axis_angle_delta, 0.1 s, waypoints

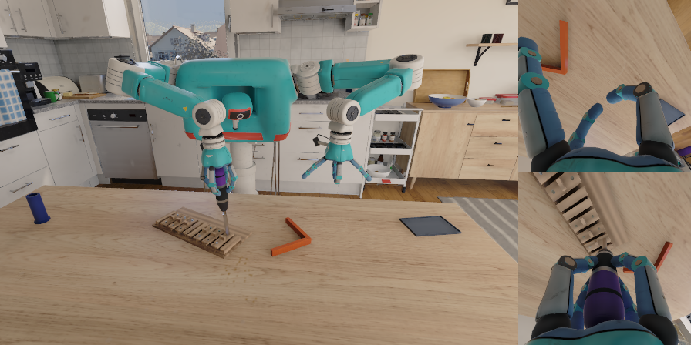R 446 27 176, 3 7 -100, 12 99 8, 29, tips 0 -21 123, 21 0 122, 0 21 122, -21 0 122. L 343 361 165, 0 0 -100, -100 0 0, 12, tips 0 13 111, 96 0 109, 0 -13 111, -96 0 108. Base. Camera 1140 234 535, -91 -12 -40, -13 99 -2

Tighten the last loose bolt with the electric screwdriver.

right position: -0.5 -2.9 -0.6; rotation: 0.98 -0.20 0.00 11.2; gripper: 1.4; thumb: -0.1 1.8 -0.9; index: -2.1 0.9 -1.1; middle: -0.8 -3.3 -2.1; ring: 3.1 0.8 -1.9
left position: 0.0 0.0 0.0; gripper: 1.2; thumb: 0.0 0.0 0.0; index: 0.0 0.0 0.0; middle: 0.0 0.0 0.0; ring: 0.0 0.0 0.1
base: 0.0 0.0 0.0
